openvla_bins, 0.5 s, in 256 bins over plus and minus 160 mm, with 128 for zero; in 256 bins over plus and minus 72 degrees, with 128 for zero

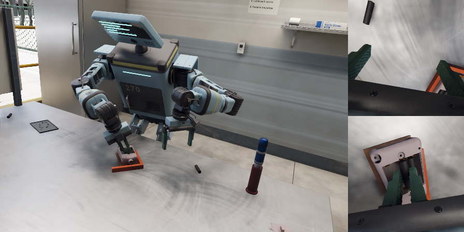R -214 153 1146, 31 82 48, 87 -45 20, 13. L 14 120 1065, -10 93 35, -89 7 -45, 110. Base. Camera 603, 10 -93 -35

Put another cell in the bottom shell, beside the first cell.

131 128 129 128 128 128 0 128 128 128 128 128 128 255 128 128 128
